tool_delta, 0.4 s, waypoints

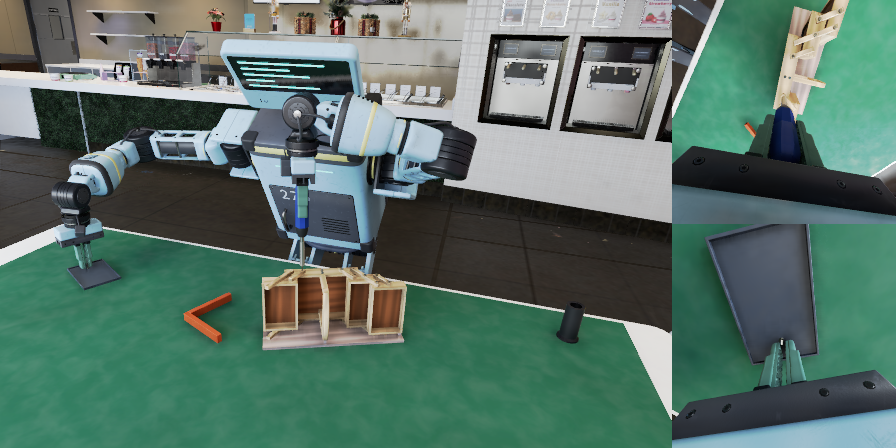R -704 610 1138, 0 100 0, -68 0 -73, 7. L -62 333 897, 1 100 0, 12 0 -99, 28. Base. Camera 1386, 1 38 93, 100 -3 0

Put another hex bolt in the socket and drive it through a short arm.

R500500502500500500501 L500500502500500500472 B500500500
